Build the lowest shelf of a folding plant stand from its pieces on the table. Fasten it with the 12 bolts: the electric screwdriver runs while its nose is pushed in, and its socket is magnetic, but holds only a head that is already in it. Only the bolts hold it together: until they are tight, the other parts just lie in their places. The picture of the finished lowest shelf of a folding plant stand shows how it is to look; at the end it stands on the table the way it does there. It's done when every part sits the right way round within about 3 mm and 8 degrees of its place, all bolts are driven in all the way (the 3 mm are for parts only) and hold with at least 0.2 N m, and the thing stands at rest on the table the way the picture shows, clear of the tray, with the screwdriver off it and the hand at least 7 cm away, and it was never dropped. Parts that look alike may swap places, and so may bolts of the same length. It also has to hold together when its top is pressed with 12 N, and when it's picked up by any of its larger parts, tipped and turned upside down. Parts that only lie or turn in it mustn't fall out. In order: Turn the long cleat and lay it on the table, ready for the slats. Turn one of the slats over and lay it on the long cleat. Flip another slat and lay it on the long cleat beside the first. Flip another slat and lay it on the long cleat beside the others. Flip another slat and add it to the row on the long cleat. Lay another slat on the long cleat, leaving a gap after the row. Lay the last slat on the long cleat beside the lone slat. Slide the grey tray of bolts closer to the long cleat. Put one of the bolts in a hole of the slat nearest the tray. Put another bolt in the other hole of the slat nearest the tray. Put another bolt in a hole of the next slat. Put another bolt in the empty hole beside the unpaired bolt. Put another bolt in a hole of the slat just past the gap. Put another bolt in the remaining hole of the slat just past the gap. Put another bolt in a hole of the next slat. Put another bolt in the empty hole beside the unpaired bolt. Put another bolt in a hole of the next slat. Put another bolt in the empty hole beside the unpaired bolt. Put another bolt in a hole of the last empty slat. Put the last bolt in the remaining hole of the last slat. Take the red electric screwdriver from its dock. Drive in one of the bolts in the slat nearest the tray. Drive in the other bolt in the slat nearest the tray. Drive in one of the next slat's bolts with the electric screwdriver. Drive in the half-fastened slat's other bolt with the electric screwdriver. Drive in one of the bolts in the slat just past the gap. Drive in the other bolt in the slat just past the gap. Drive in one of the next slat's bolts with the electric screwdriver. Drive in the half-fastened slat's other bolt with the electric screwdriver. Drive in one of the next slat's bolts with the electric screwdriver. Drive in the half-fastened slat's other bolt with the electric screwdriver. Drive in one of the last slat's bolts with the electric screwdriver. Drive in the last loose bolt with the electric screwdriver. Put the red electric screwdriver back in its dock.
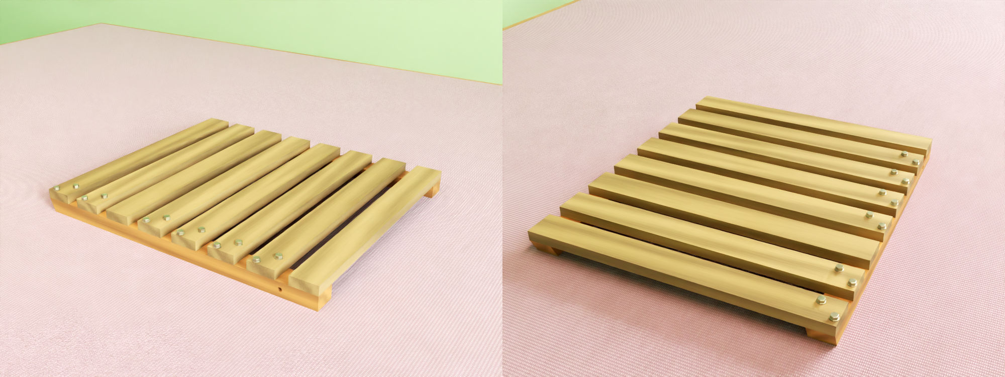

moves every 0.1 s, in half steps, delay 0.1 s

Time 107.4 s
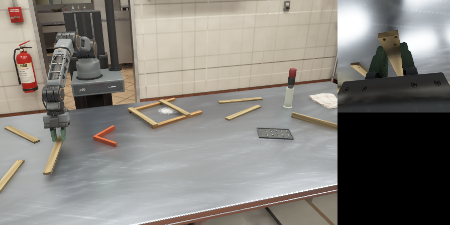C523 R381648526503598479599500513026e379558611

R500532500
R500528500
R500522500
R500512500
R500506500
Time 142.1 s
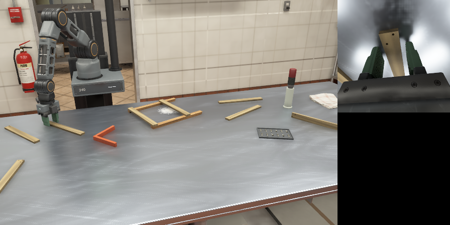C523 R348656587499600498553502585043e361532627

hold
R500500500500502500460
R500500500500502500460
R500500500500500500460
hold
R500500500500500500461
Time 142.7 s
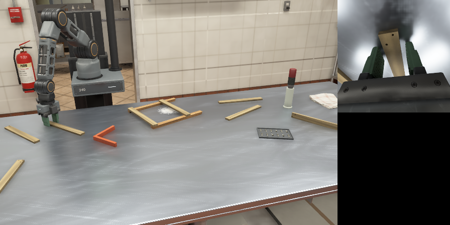C523 R349656587499600498554502584039e361532627

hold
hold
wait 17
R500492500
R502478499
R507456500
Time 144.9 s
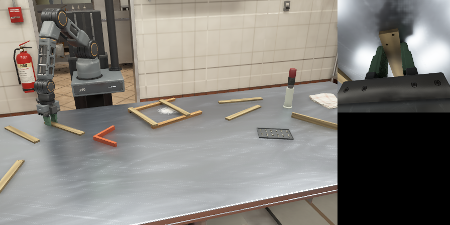C523 R348656587499600498554502584026e361531627

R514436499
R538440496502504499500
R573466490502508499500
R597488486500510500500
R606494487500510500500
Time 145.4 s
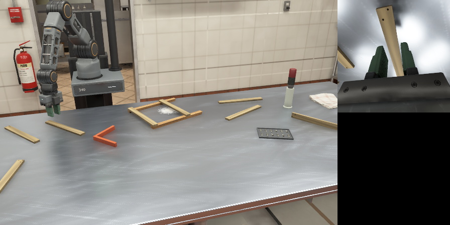C523 R357643586499600499556502583025e367523633

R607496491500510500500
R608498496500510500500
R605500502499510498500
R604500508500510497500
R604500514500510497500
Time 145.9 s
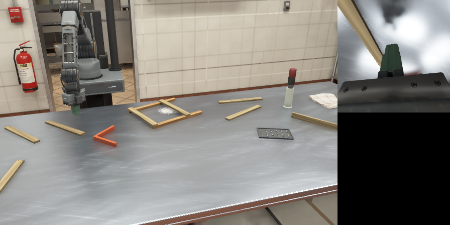C523 R386642585499600498564502577000e382523633

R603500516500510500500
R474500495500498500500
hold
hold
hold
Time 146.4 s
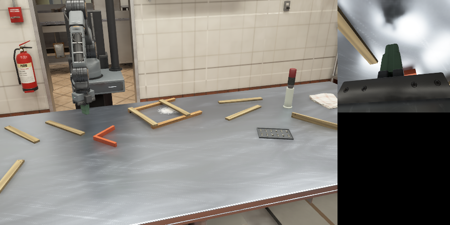C523 R395642586499600499566502575000e386523634

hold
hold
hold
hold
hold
